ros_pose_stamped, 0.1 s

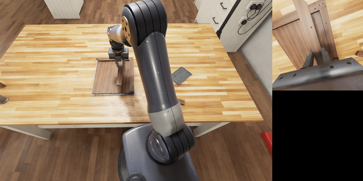R 569 115 874, 0 0 -100, -23 -97 0, 28. Base. Camera 8 139 1480, 50 -11 -86, -22 -98 0
pose: {position: {x: 0.5687, y: 0.1148, z: 0.8737}, orientation: {x: 0.994, y: -0.114, z: 0.000, w: 0.001}}
gripper: {position: 0.0278}
base: {forward: 0.0000, left: 0.0000, turn_left: 0.000}

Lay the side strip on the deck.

pose: {position: {x: 0.5783, y: 0.1657, z: 0.8781}, orientation: {x: 0.994, y: -0.107, z: 0.000, w: -0.002}}
gripper: {position: 0.0180}
base: {forward: 0.0000, left: -0.0001, turn_left: 0.000}
